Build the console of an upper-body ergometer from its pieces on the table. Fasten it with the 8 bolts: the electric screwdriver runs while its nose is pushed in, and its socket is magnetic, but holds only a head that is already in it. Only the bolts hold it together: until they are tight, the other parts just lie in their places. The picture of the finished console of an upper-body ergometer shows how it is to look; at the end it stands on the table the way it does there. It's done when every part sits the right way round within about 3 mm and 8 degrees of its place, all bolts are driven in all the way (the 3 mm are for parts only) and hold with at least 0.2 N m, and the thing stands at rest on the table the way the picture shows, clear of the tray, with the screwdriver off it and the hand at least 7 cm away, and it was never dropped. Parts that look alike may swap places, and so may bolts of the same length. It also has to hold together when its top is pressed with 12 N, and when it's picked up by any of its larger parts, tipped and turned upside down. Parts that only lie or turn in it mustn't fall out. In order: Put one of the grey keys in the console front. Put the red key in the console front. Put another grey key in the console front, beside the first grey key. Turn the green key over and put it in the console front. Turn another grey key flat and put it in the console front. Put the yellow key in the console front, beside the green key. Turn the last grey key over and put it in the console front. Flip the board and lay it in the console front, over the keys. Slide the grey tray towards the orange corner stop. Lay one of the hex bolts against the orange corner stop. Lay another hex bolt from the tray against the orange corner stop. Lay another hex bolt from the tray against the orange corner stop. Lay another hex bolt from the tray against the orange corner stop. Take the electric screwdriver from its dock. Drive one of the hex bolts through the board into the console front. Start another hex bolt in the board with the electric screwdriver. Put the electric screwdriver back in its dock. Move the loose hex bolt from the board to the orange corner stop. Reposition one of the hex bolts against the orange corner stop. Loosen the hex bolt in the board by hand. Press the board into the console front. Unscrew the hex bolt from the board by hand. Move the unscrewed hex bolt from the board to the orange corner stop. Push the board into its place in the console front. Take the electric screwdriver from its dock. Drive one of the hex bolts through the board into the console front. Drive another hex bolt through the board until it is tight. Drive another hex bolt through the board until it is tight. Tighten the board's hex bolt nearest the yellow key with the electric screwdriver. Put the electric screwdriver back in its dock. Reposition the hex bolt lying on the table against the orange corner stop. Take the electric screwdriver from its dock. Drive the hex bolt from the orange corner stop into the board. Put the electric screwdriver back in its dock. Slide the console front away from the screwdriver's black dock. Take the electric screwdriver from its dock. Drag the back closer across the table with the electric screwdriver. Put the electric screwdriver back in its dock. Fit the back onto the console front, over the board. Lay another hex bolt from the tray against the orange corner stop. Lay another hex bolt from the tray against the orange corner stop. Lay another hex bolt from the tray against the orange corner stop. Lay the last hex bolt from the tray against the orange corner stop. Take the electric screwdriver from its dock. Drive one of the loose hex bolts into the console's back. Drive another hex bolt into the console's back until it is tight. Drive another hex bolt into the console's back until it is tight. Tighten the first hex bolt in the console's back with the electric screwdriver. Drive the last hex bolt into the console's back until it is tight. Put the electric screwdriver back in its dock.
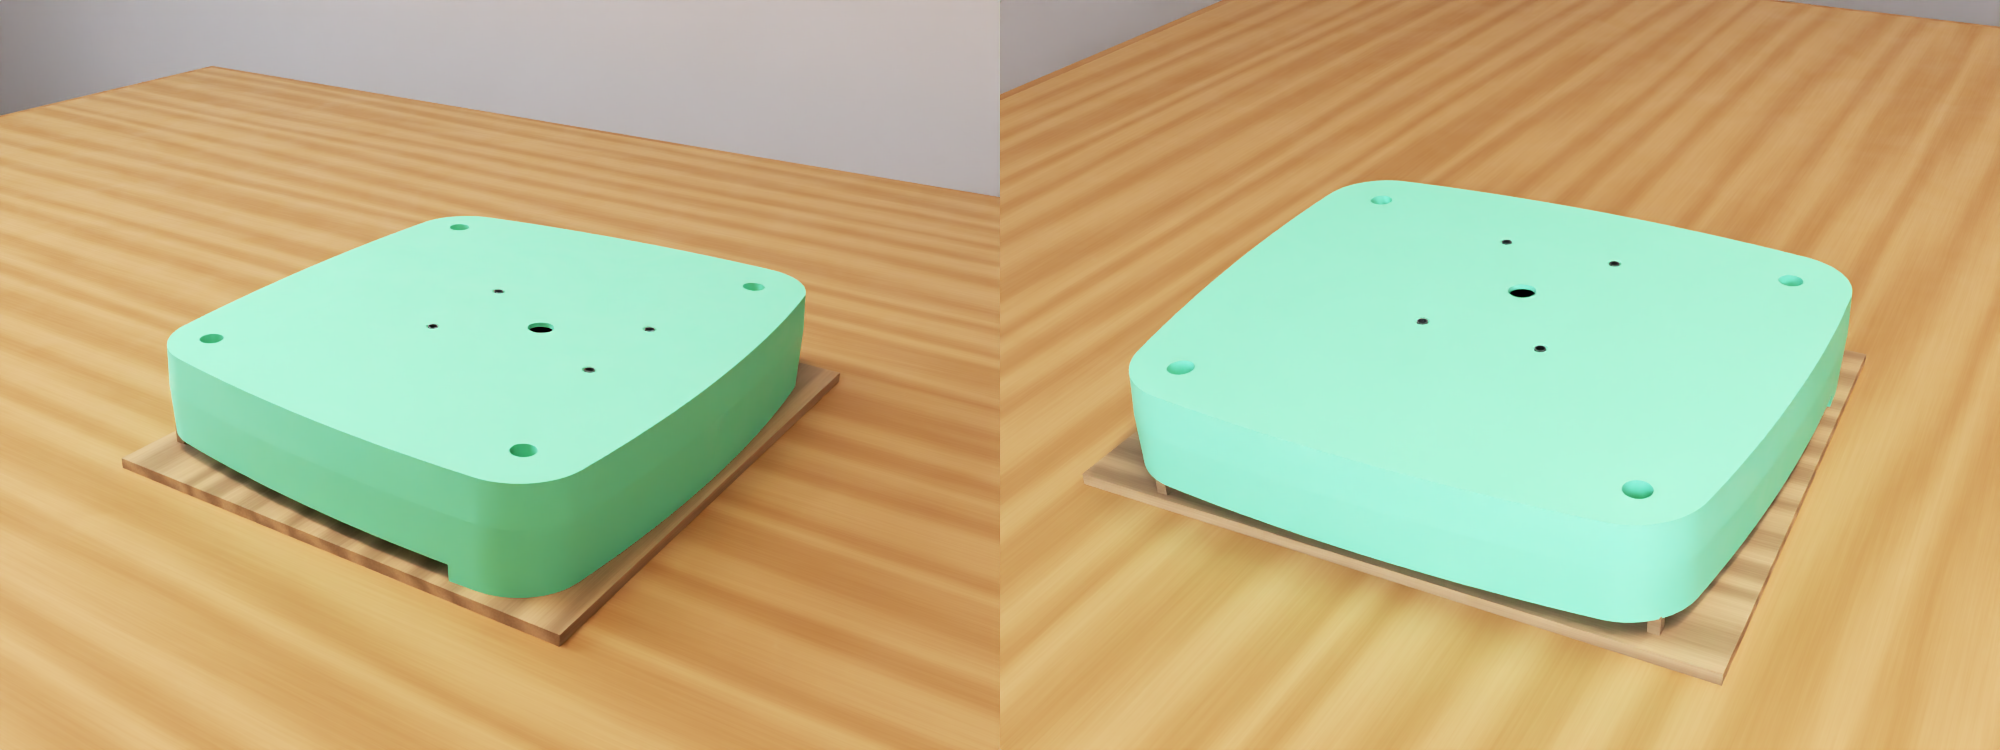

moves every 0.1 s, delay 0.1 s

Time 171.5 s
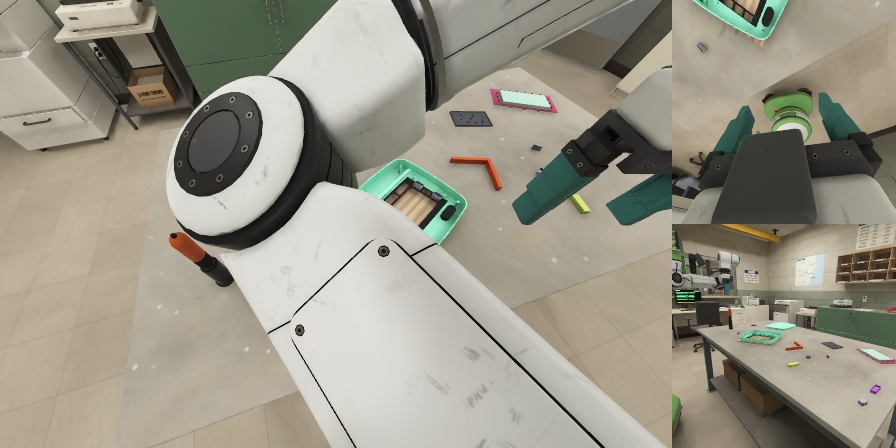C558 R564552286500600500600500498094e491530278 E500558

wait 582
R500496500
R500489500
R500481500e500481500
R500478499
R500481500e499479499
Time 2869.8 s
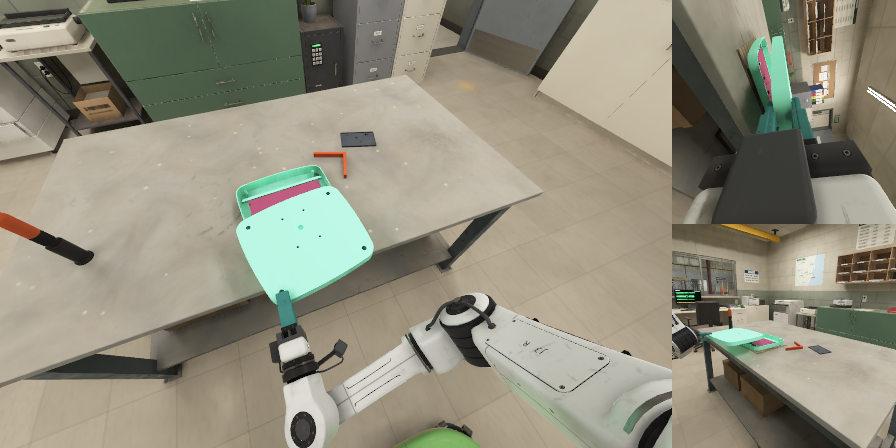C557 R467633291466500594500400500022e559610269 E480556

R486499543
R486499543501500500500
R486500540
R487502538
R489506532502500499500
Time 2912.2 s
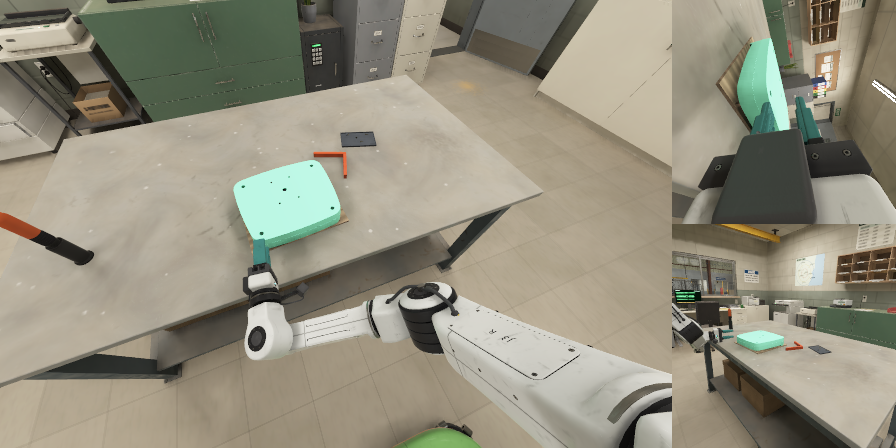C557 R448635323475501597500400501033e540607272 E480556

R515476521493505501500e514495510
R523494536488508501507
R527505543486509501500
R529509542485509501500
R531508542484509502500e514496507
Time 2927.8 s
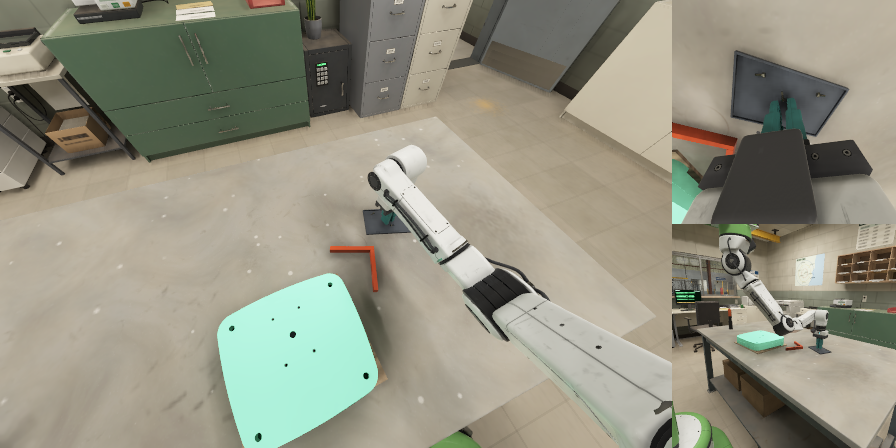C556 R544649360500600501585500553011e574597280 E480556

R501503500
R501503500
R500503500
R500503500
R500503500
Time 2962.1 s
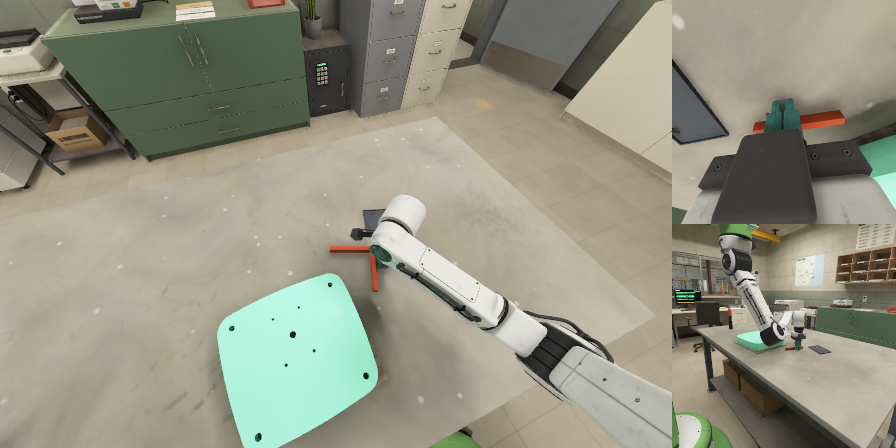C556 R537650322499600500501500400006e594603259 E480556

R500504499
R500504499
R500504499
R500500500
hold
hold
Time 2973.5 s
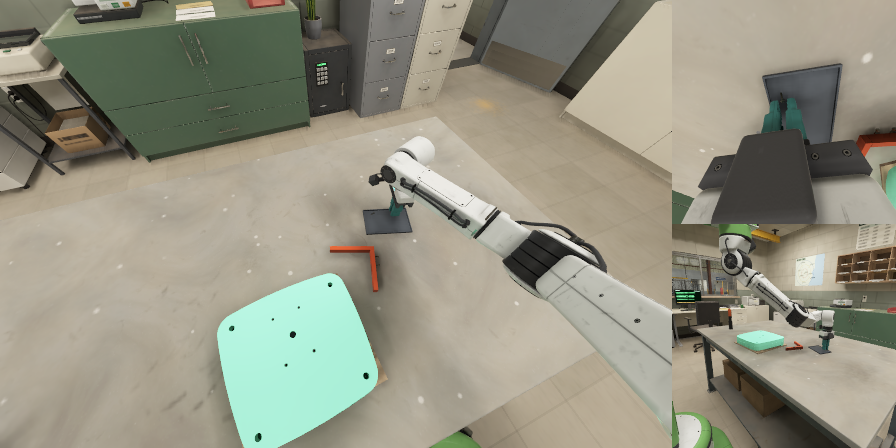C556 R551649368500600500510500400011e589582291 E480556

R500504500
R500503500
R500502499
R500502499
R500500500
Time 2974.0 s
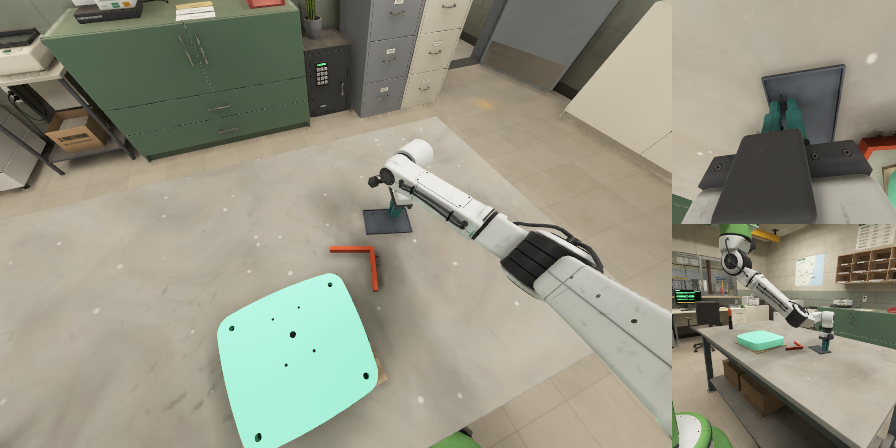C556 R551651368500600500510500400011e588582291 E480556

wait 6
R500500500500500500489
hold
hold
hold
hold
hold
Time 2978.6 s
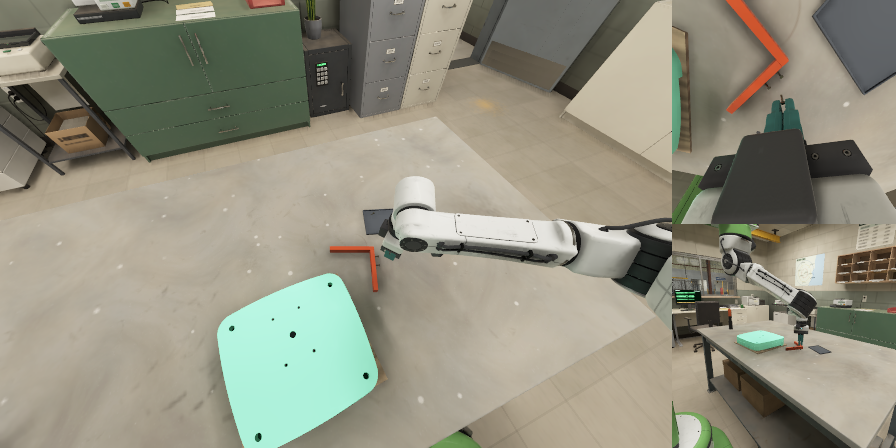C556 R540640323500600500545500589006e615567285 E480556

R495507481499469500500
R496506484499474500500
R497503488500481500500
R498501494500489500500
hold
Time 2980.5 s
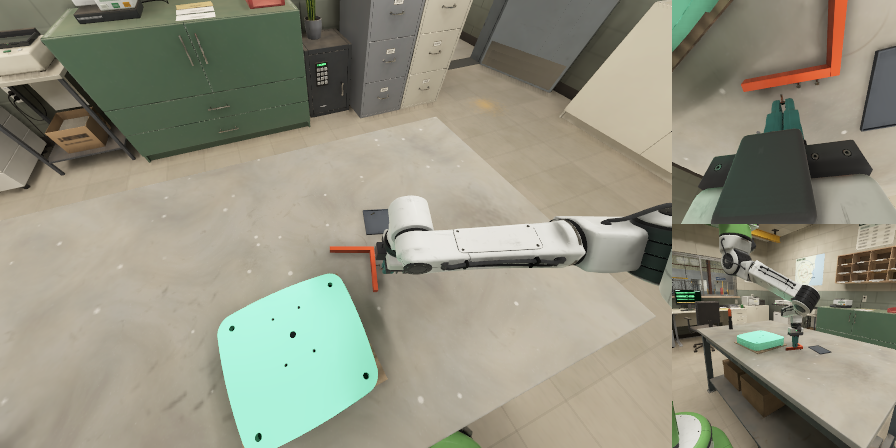C556 R530648312500600500501500600006e608565284 E480556

R497517500501500501500
R498517500
R500512500
R500506500
hold
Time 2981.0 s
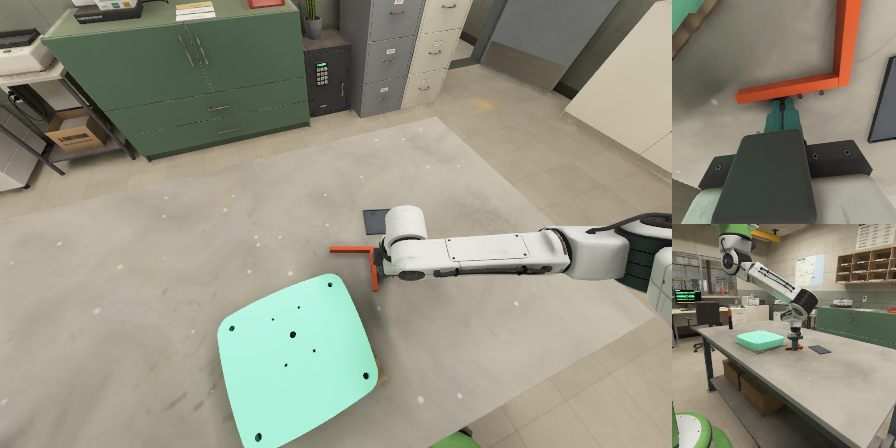C556 R530655312499600501501499600006e606569283 E480556

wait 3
R500500499
R500502499
R500504499
R500505500
R500504500
R500500500
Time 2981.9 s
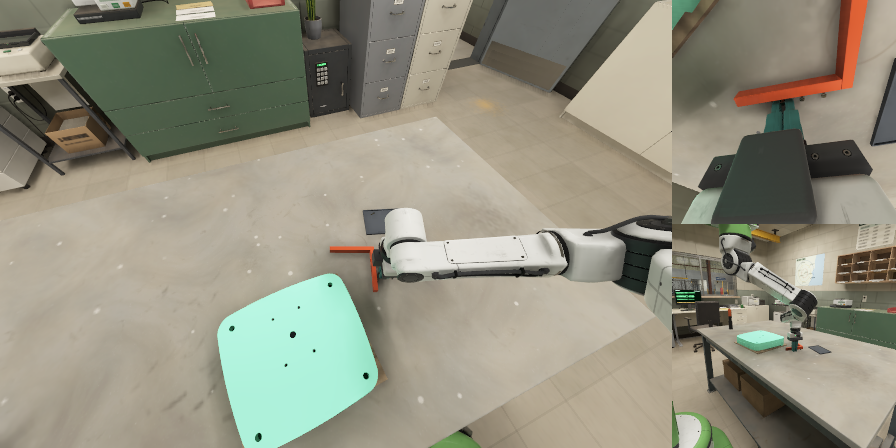C556 R530656312500600500501500600006e606570283 E480556

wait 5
R500500500500500500514
R500500500500500500504
hold
hold
hold
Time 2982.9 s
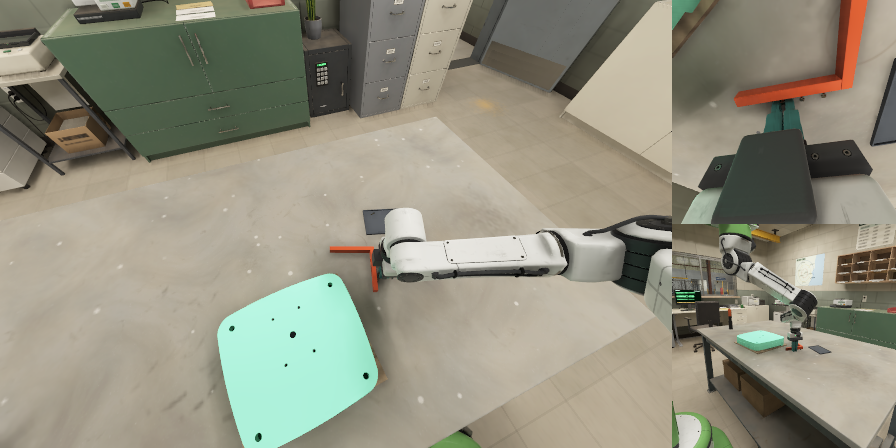C556 R530656312500600501501499600010e606570283 E480556

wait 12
R500499500
R500495500
R500489500500500500520
R499481502
R499475507500499500500
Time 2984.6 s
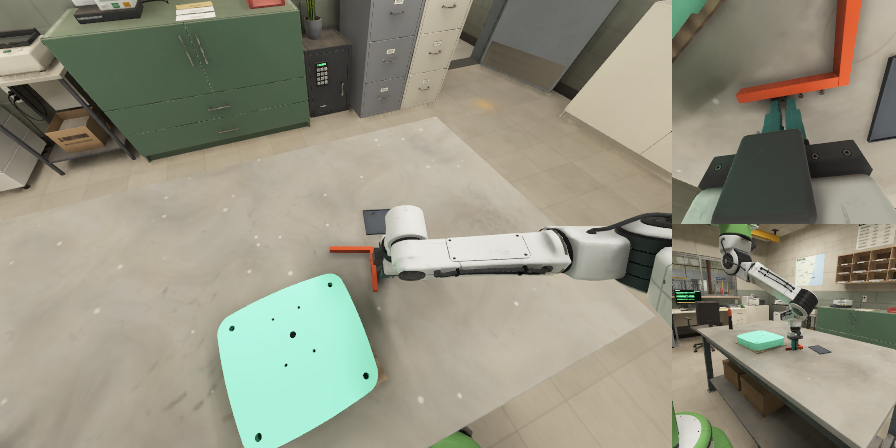C556 R530651312500600501501499600014e607568283 E480556

R499475521499496500500
R500479536500492500500
R500485545500490500500
R500490547500490500500
R500495548500490500500
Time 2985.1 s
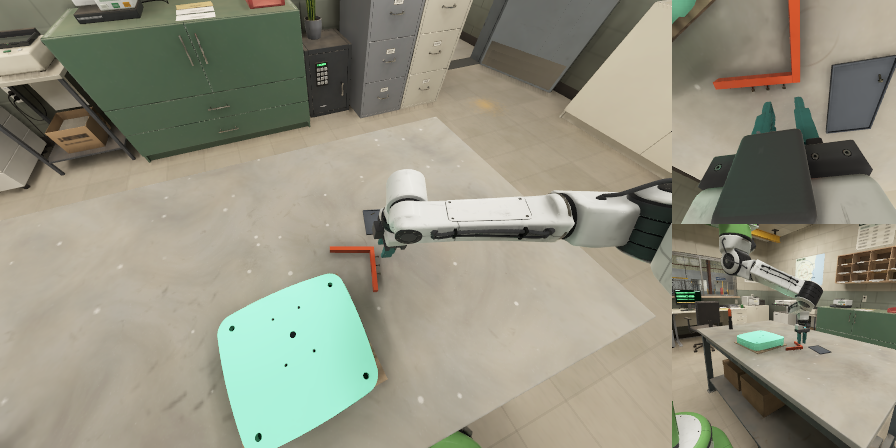C556 R530642330500600500488500599030e603559292 E480556

R500499548500490500500
R501502548500489500500e477490518
R500504548501489500500
R500509546501490500500
R501514542500492500500
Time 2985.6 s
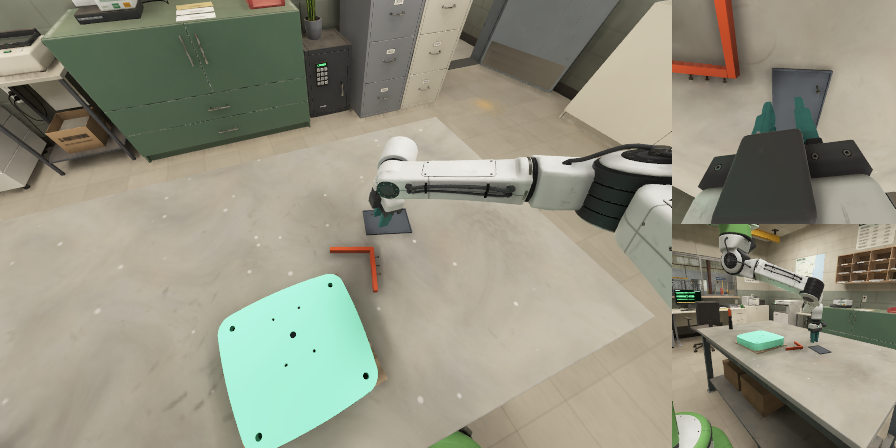C556 R530644355500600500469500595030e590556301 E480556

R501514533500493500500
R500511523501495500500
R500506512
hold
hold
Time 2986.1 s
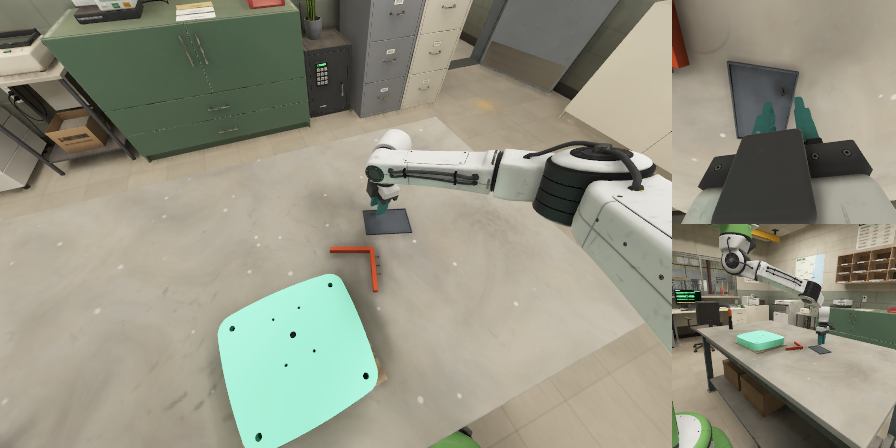C556 R530649366500600500462500593030e581558304 E480556

hold
hold
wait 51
R500501500501500500481
R500504500505499501500
R500508500509499502500e512504494
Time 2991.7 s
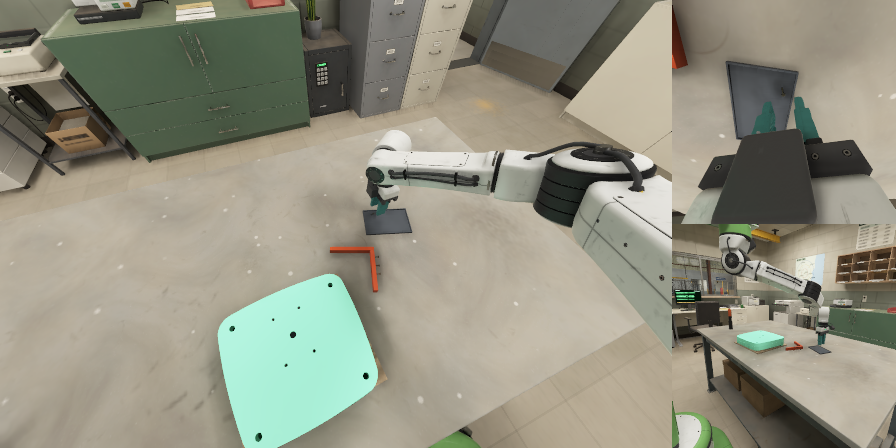C556 R530649366500600502462498593030e582558304 E480556

R501508501510500501500
R500506501508500501500
R500504500
hold
hold
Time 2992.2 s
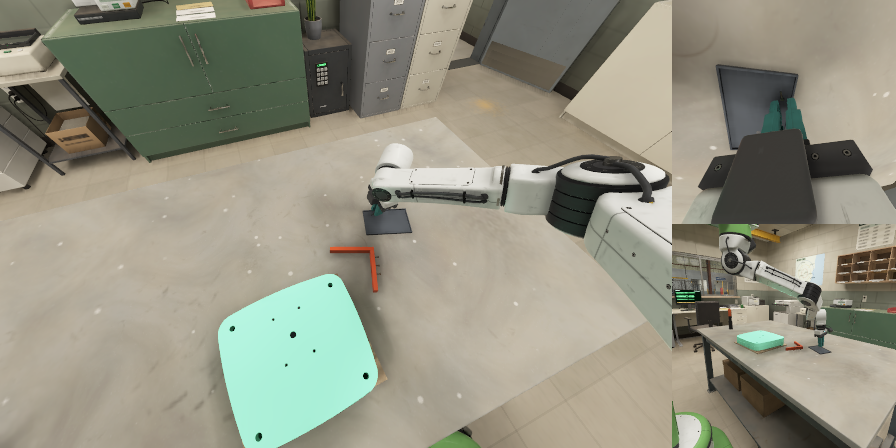C556 R530653366498599514462486591011e586561301 E480556

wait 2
R500500500
R501501500
R501503500
R501503500
R500503499
R500503499
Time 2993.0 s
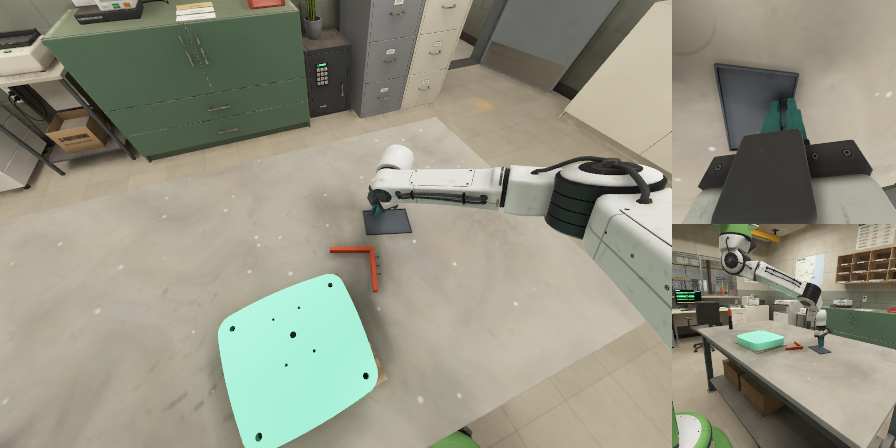C556 R531654366498599514462486591011e586561301 E480556

R500503500
R500503500
R500503500
R500500500
hold
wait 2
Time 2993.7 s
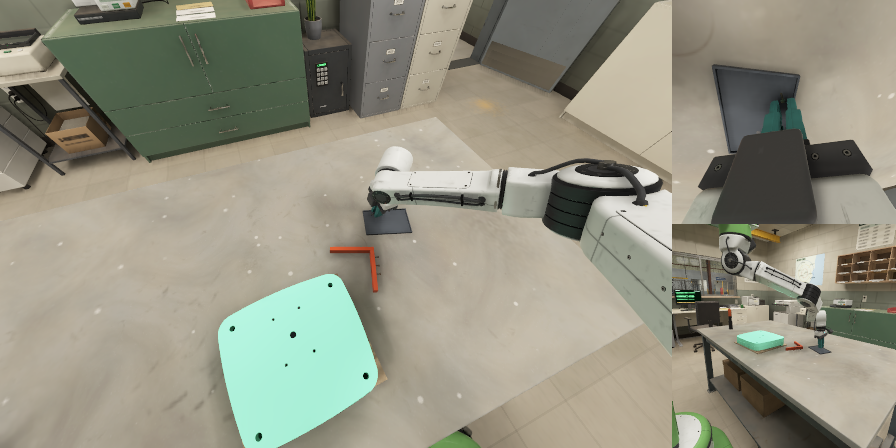C556 R531655366498599514462486591011e586562301 E480556

hold
hold
hold
R500500499500500500489
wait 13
R501497500
R501488498
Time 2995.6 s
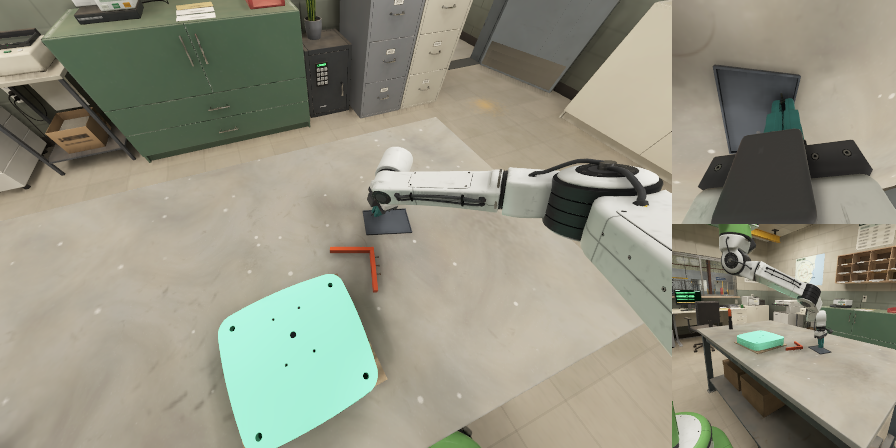C556 R531655366498599514462486591006e586562301 E480556

R500478493501501500500
R500475480500504500500
R501478467500507500500
R500483459500508500500e526496487
R499487456500508500500
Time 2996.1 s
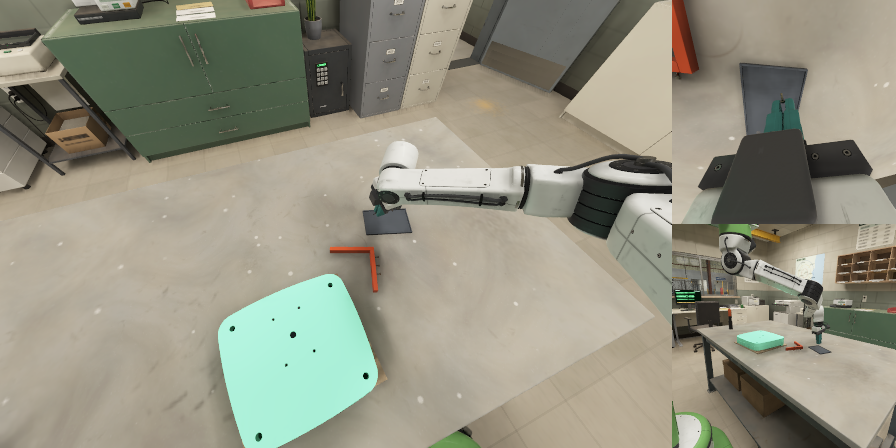C556 R531645358498599515467486593006e594559298 E480556

R501493454499509500500
R502498452499509500500
R501501451499509500500
R499501452500509500500
R500502453500509500500e511512483
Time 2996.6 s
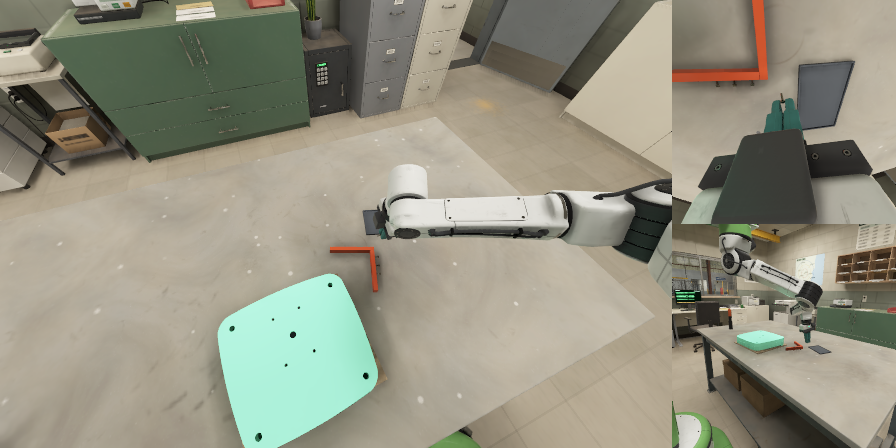C556 R531642334500599515482486597006e605562289 E480556

R500505454499509500500
R501509456499508500500
R500511459500507500500
R501508469500506500500
R500506479499504500500
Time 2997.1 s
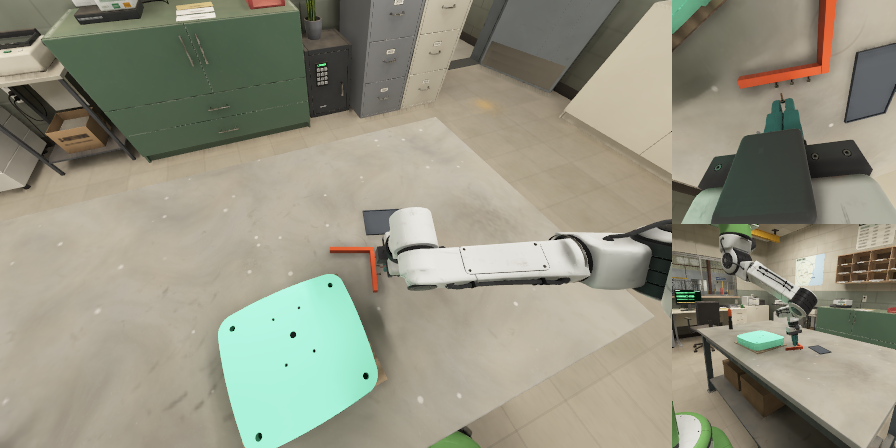C556 R531646309502599514498486599006e610571278 E480556

R500503489
R500501496
hold
hold
hold
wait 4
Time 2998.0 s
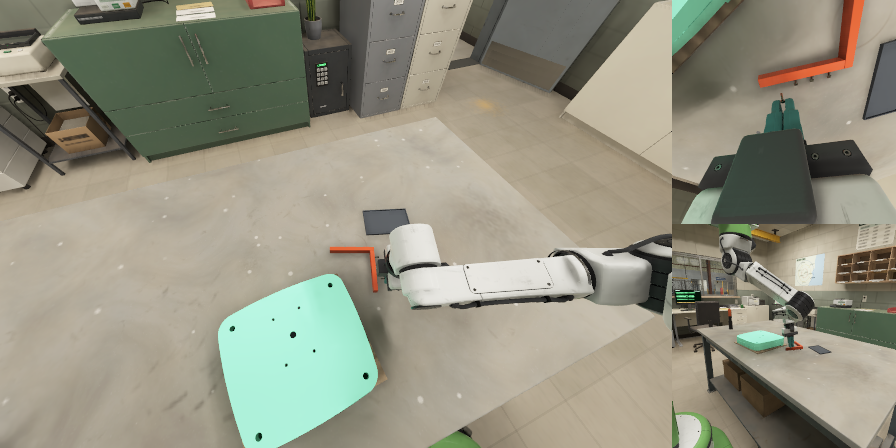C556 R531647305503599513500487599006e610572277 E480556

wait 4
R499502500
R498509501501501499500
R497516501
R498518500
R499514500
R500508500
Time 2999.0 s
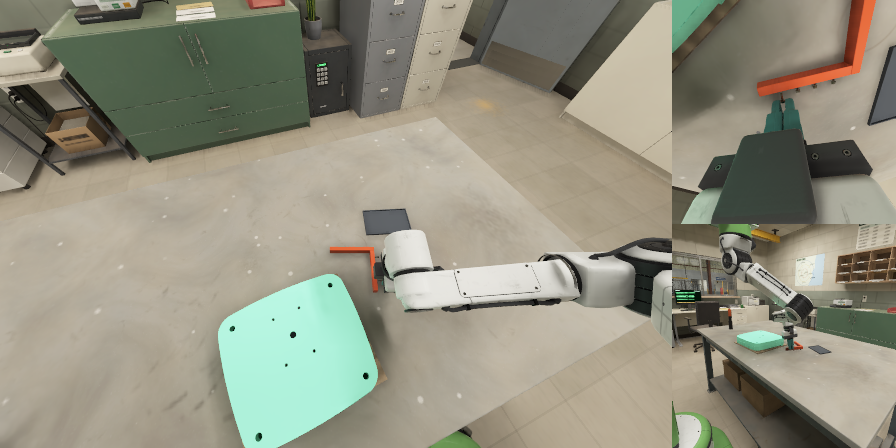C556 R530653306504599514501486599006e608576276 E480556

R500502500
hold
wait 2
R500500500
R500502500
R500504500
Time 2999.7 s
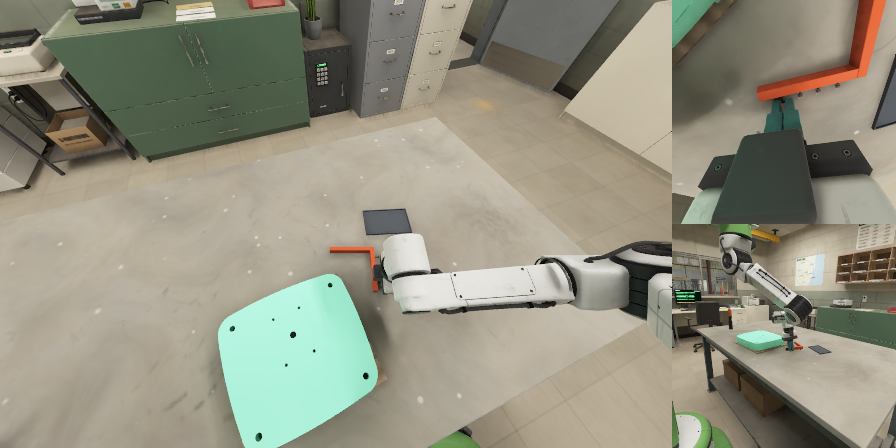C556 R530655306504599514501486599006e608576276 E480556

R500504500
R500504500
R500500500
hold
hold
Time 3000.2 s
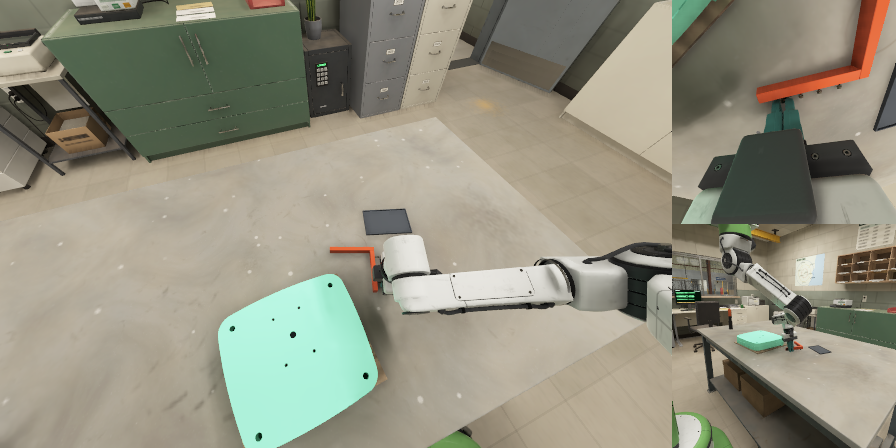C556 R530656306504599514501486599006e608577276 E480556

hold
hold
hold
R500500500500500500514
R500500500500500500504
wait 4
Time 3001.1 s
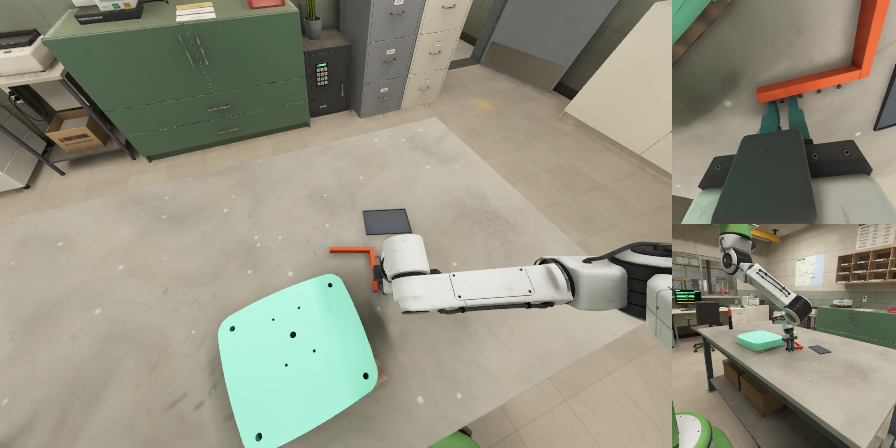C556 R530656306504599514501486599012e607576276 E480556

hold
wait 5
R500499500
R500494500
R500488500500500500540
R498479503500500500540
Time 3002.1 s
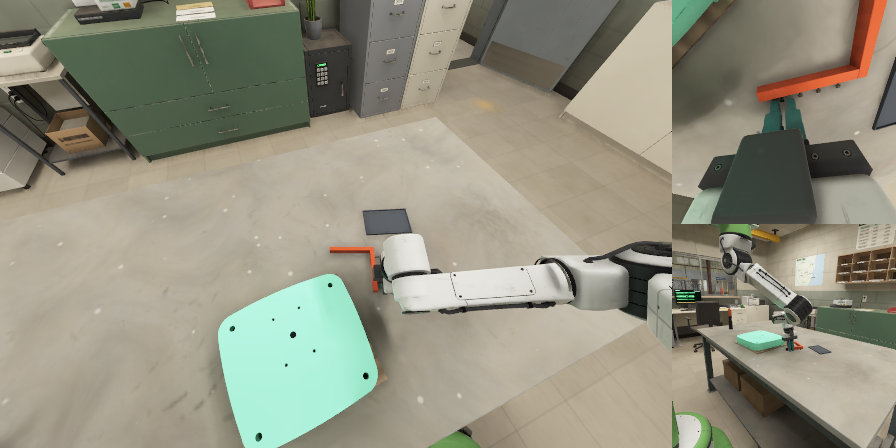C556 R530654306504599514501486599010e608576276 E480556

R495473507500500500540
R486472517500500500540
R479476527500500500540
R480482527500500500540
R486486520500500500540
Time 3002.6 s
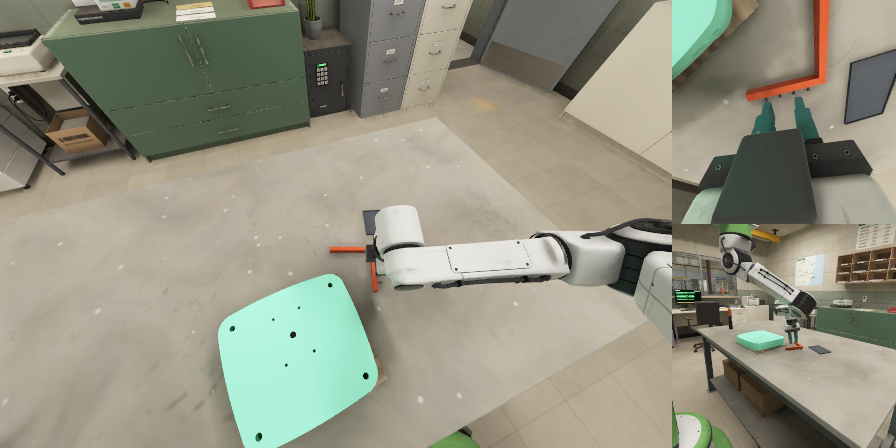C556 R524642314504599514501486599035e604572283 E480556

R492492511500500500536
hold
hold
hold
hold
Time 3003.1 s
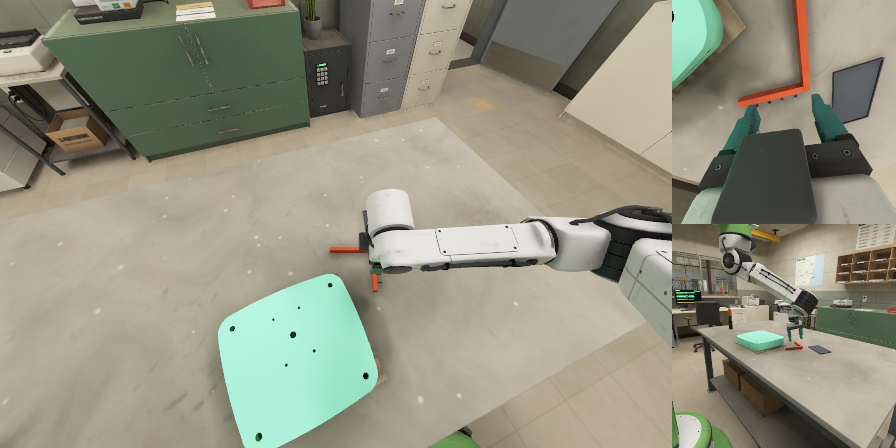C556 R521639318504599514501486599076e601571287 E480556

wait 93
R500497500
R501487500
R500474499500499500484
R495463498500496500500
R489456496499492499500
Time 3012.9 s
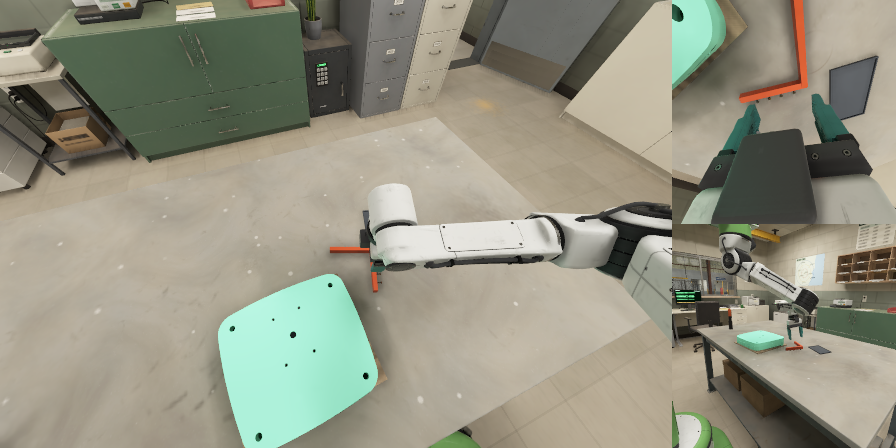C556 R521634318504599514501486599076e601568288 E480556

R481455492498486498500e488473523
R475457489498482498500
R471459488498480498500
R471459488498480498500
R471460488498480498500
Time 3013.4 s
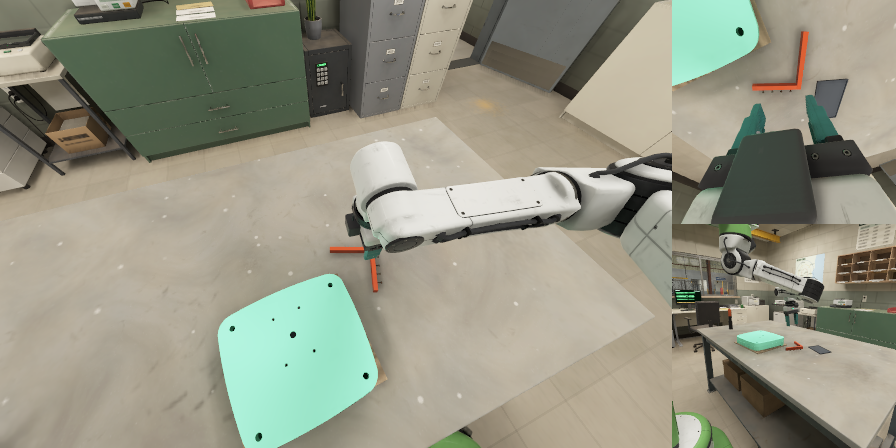C556 R509609313503599513472489595060e592553301 E480556

R471462488498479498500
R468465487498477497500e467471520
R465468486498474497500e463459521
R460476484498472498500e458459519
R456485483498470498500
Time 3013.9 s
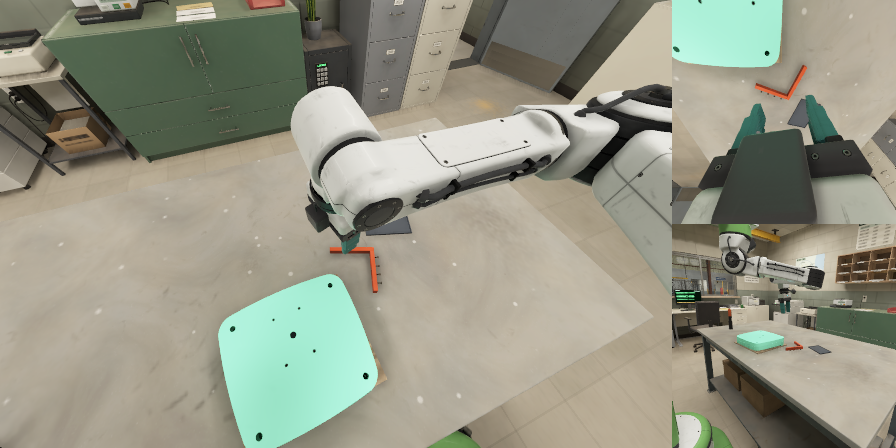C556 R492592307502599511435493575060e574536312 E480556

R454492483497468498500
R455497483497467498500e452493506
R454499483498467498500
R453499482498466498500
R452500481498466498500
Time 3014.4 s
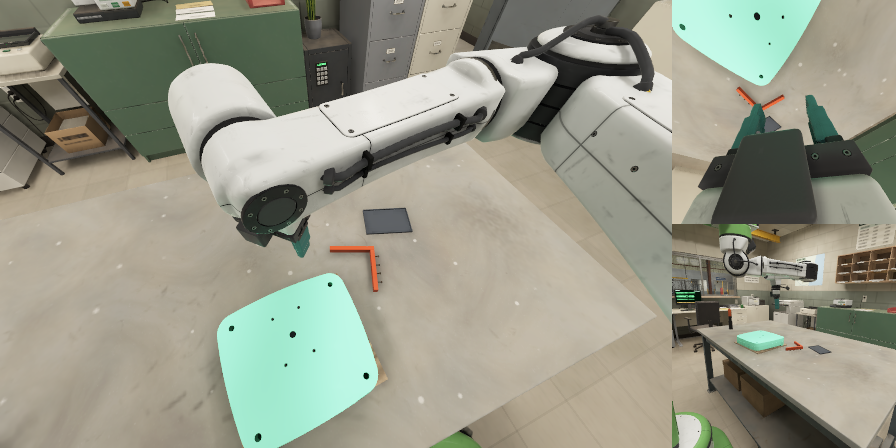C556 R476583300501600507403499525060e555526319 E480556

R451499481498467499500
R452499482498467499500e452496492
R453499482498467499500
R453499482498466500500
R453500481498466500500
